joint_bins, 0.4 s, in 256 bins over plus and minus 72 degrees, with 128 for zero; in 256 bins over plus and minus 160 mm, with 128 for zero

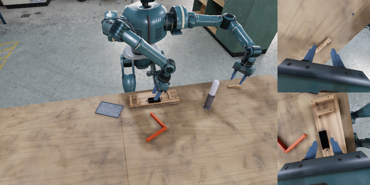R joints 112 -6 -130 85 -63 71 166, 430 -14 74, 0 -31 -95, -100 1 -1, 43. L joints 49 86 -58 87 -87 81 -61, 382 534 63, 0 -8 -100, -87 -48 4, 49. Torso joints 324. Base. Camera 1138 -212 819, -70 10 -70, 16 99 -2

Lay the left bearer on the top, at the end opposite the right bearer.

128 128 128 128 128 128 128 101 125 123 129 110 143 130 72 81 128 128 128 128
